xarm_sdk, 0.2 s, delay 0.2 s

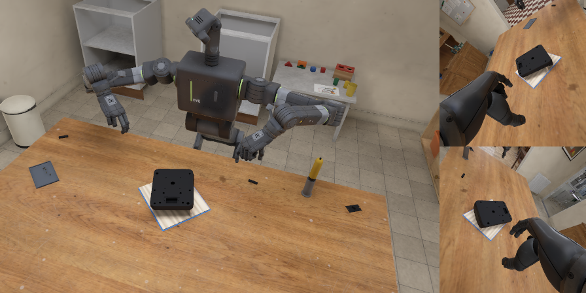R 380 -270 294, 0 0 -100, 50 86 0, 58, tips 15 10 124, 24 83 126, 7 84 125, -10 40 66, -21 39 60. L 381 269 287, 1 -1 -100, -50 86 -2, 52, tips 15 -1 124, 15 -92 125, 7 -44 74, -10 -40 66, -21 -39 59. Base. Camera 1322 364 1126, -75 -17 -65, -28 96 7
right.set_servo_cartesian([380.4, -269.9, 293.7, -180.0, 0.0, 149.8])
right.set_gripper_position(515)
right.move_thumb(14.6, 10.3, 124.4)
right.move_index(23.7, 83.2, 125.7)
right.move_middle(6.7, 83.7, 125.4)
right.move_ring(-9.8, 40.1, 65.8)
right.move_little(-21.2, 39.1, 59.7)
left.set_servo_cartesian([381.2, 269.4, 287.5, -179.1, 0.4, -149.7])
left.set_gripper_position(460)
left.move_thumb(14.9, -1.0, 124.4)
left.move_index(15.1, -92.3, 125.4)
left.move_middle(6.6, -43.7, 74.0)
left.move_ring(-9.9, -39.9, 66.0)
left.move_little(-21.5, -39.2, 59.5)
base.move(0.0, 0.0, 0.0)

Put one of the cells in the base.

right.set_servo_cartesian([380.3, -269.8, 293.8, -180.0, -0.1, 149.8])
right.set_gripper_position(538)
right.move_thumb(14.7, 0.2, 124.9)
right.move_index(20.2, 94.9, 126.2)
right.move_middle(5.2, 60.0, 111.4)
right.move_ring(-9.8, 40.0, 65.7)
right.move_little(-21.1, 39.1, 59.8)
left.set_servo_cartesian([381.3, 269.5, 287.4, -179.1, 0.4, -149.7])
left.set_gripper_position(465)
left.move_thumb(15.0, -0.2, 124.1)
left.move_index(15.2, -92.2, 125.4)
left.move_middle(6.6, -43.7, 73.8)
left.move_ring(-10.0, -39.9, 66.1)
left.move_little(-21.3, -39.2, 59.6)
base.move(0.0, -0.1, 0.0)
